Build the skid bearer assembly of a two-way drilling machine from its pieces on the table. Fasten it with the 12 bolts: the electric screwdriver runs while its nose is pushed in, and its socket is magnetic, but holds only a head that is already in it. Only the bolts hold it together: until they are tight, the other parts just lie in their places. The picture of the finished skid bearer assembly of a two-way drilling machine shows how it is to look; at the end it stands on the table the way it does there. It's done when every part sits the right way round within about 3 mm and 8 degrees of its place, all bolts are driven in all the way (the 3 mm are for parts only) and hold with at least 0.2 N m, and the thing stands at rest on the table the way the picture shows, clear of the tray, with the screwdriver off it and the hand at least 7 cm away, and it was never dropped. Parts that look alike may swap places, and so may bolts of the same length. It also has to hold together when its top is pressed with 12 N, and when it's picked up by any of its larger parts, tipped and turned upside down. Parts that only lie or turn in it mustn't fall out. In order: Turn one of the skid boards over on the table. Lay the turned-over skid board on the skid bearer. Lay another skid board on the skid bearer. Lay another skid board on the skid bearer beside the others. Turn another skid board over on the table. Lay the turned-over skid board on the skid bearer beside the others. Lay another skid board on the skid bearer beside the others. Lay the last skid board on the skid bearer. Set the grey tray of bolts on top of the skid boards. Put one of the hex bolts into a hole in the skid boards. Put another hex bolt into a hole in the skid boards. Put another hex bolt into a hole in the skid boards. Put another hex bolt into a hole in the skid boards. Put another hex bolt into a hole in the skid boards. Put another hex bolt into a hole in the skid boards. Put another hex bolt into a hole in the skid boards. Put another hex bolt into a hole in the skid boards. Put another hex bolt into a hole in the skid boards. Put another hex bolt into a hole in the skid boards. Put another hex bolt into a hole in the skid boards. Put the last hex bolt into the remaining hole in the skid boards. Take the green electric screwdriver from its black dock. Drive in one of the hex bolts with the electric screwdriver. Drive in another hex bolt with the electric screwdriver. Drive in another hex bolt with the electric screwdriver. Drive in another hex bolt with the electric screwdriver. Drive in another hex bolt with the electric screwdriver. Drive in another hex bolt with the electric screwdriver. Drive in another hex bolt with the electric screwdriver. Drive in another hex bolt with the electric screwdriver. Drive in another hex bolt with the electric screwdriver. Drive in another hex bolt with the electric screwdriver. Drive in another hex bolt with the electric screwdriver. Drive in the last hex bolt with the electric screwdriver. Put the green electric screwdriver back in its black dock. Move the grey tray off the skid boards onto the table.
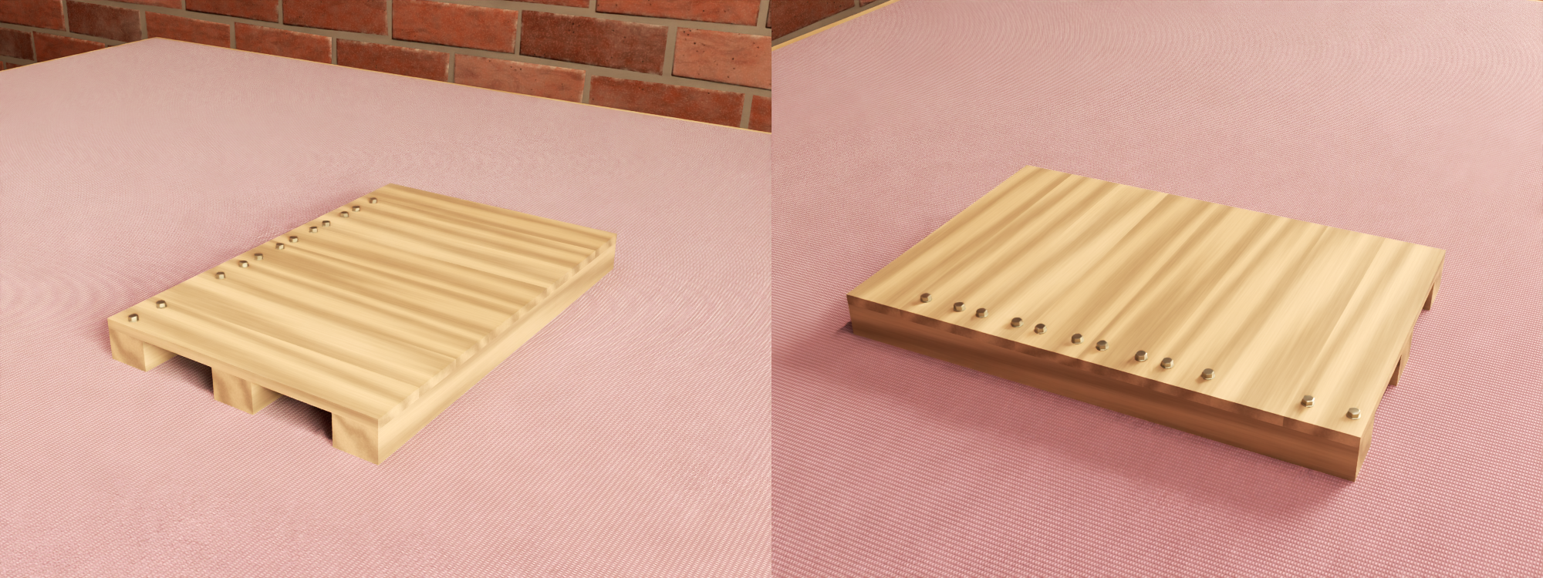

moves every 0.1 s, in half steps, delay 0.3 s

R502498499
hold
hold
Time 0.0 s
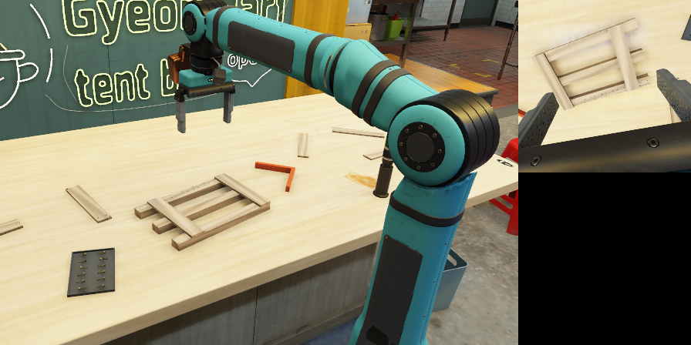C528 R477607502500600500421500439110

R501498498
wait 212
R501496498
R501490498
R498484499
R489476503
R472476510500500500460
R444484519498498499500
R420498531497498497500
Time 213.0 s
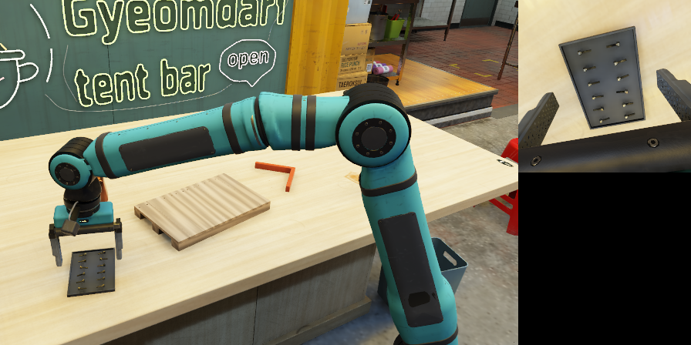C528 R421669452500600501404500473110

R496544526500502500500
R499538518
R500528508
R501520502
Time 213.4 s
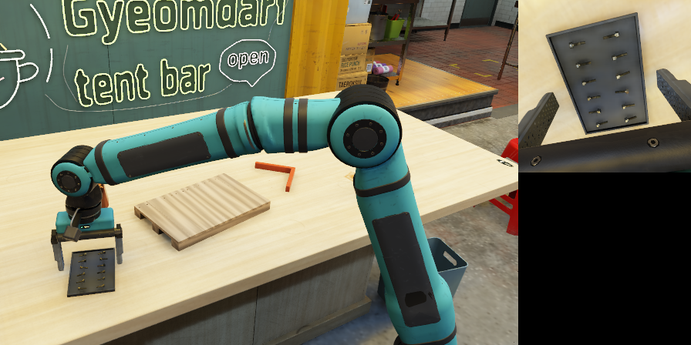C528 R420676457500600500404500473110

hold
R504504499
hold
R502498499500500500470
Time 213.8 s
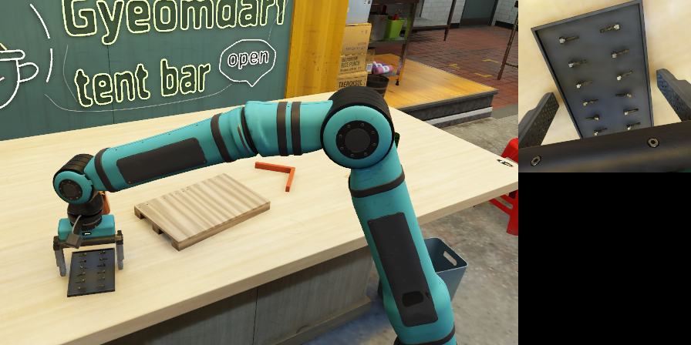C528 R419681458500600500404500474110

hold
hold
hold
hold
R502496499
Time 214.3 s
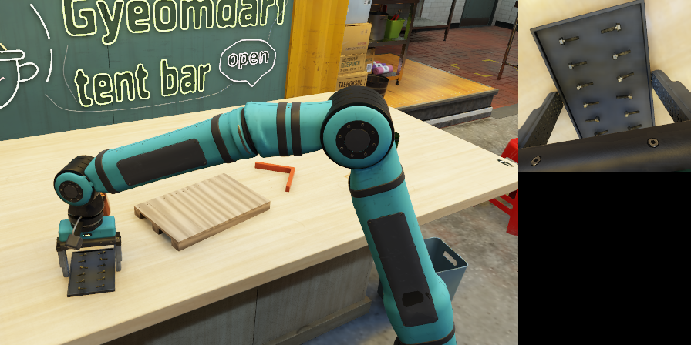C528 R419681458500600500404500474096

R502494499
R502490501
R502484501
R500474500
R501466498
R502462499
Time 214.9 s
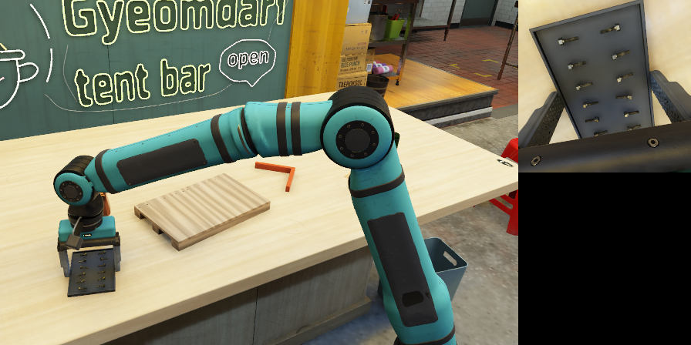C528 R419681458500600500403500474096

R502460499
R502466499
R501474498
R502484499
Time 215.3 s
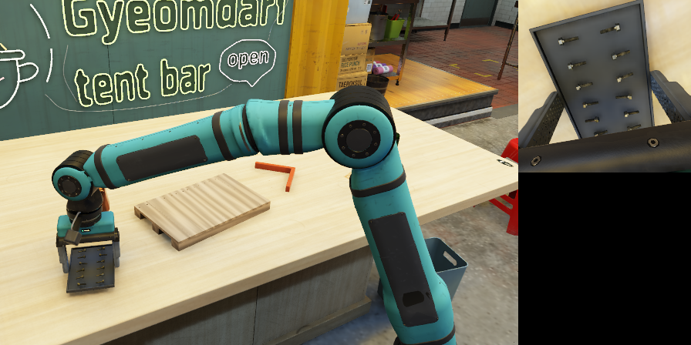C528 R419676458500600500404500474096

hold
hold
hold
hold
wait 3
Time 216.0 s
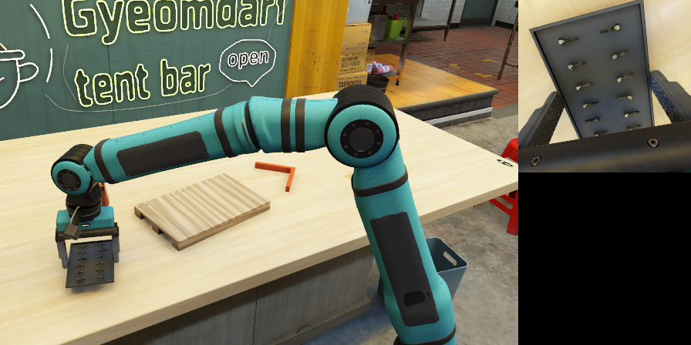C528 R419675457500600500404500474096

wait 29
R502490501
R505488504499498502500
R508484507
R516480515499494502500
R524474524500492500500
R535470535500488500500
R547466547500486500500
R558462557502482501500
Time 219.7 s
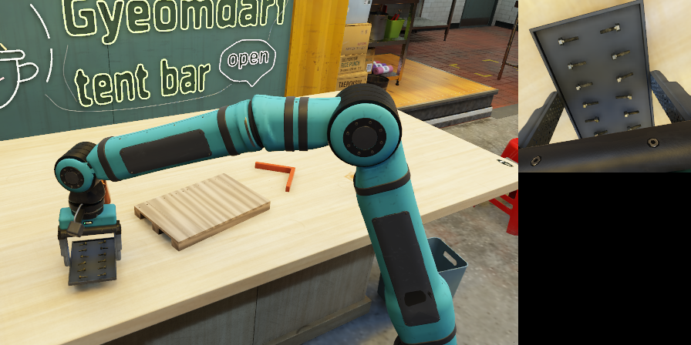C528 R422673460500600500405500470096

R565460563502480501500
R575460572502476501500
R581460578500474500500
R585468586500474500500
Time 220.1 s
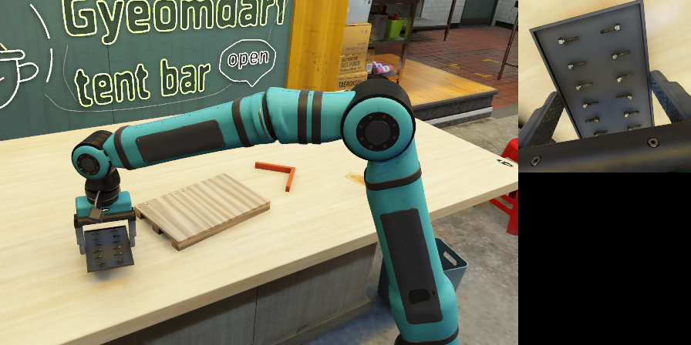C528 R429669468500600501408500462096

R585472588500474500500
R587480588500472500500
R587484588500472500500
R587490586500472500500
